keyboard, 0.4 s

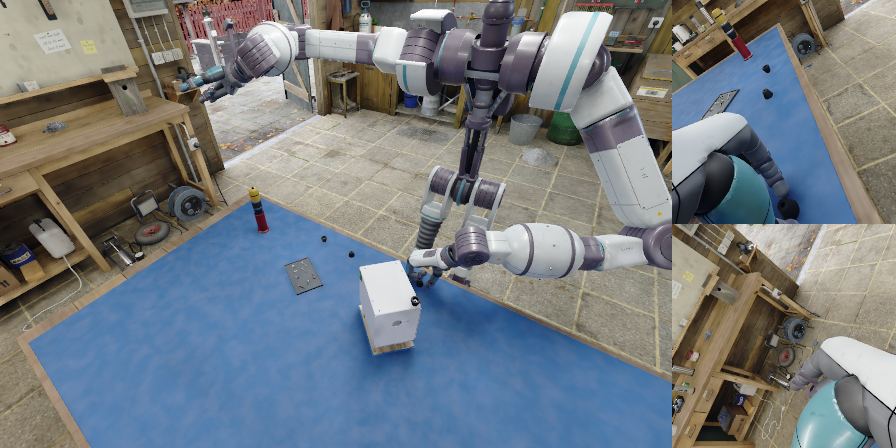R -435 273 964, -93 27 -23, -7 50 86, 85, tips 21 -13 152, 22 130 153, 8 54 93. L 241 820 680, 0 100 0, 89 0 -45, 14, tips 21 -34 153, 23 -82 155, 9 -54 93. Base. Camera 843, -3 64 77, 100 5 0

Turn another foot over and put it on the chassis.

L> x10 index 1 4 0
